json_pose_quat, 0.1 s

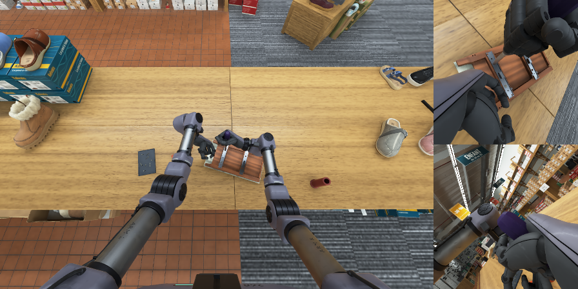R 484 8 968, -45 89 7, 89 44 13, 0, tips 35 64 103, 21 39 66, 5 38 66, -11 33 62, -26 31 60. L 437 40 873, -89 -21 -41, -46 54 71, 3, tips 15 -33 109, 22 -60 110, 5 -43 74, -11 -40 66, -27 -37 60. Base. Head 0 69. Camera 216 0 1645, 36 0 -93, 0 -100 0
{"right": {"position": [0.484, 0.008, 0.968], "rotation": [0.599, -0.319, -0.602, -0.421], "gripper": 0.000, "thumb": [0.035, 0.064, 0.103], "index": [0.021, 0.039, 0.066], "middle": [0.005, 0.038, 0.066], "ring": [-0.011, 0.033, 0.062], "little": [-0.026, 0.031, 0.060]}, "left": {"position": [0.437, 0.040, 0.873], "rotation": [0.515, 0.447, -0.710, -0.174], "gripper": 0.003, "thumb": [0.015, -0.033, 0.109], "index": [0.022, -0.060, 0.110], "middle": [0.005, -0.043, 0.074], "ring": [-0.011, -0.040, 0.066], "little": [-0.027, -0.037, 0.060]}, "base": [0.000, 0.000, 0.000], "head": [0.000, 1.200]}

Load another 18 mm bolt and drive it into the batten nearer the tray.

{"right": {"position": [0.483, 0.007, 0.965], "rotation": [0.600, -0.314, -0.602, -0.423], "thumb": [0.035, 0.065, 0.102], "index": [0.021, 0.045, 0.058], "middle": [0.005, 0.047, 0.057], "ring": [-0.011, 0.041, 0.053], "little": [-0.028, 0.040, 0.047]}, "left": {"position": [0.436, 0.040, 0.873], "index": [0.022, -0.059, 0.109], "ring": [-0.012, -0.040, 0.065], "little": [-0.027, -0.037, 0.059]}}
